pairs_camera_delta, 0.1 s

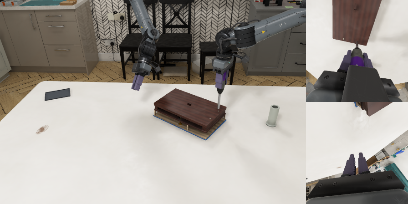R -87 -72 1332, -30 95 -10, 60 11 -79, 14. L 303 -82 1180, 4 84 54, 63 -44 64, 35. Base. Camera 812, -5 -84 -54

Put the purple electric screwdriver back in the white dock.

R: position x=+0 y=+0 z=+0 | L: position x=-3 y=-8 z=-4 rotation rx=+0.0 ry=+0.0 rz=-0.1 grip=-10 | base forward=+0 left=+0 turn_left=+0.0
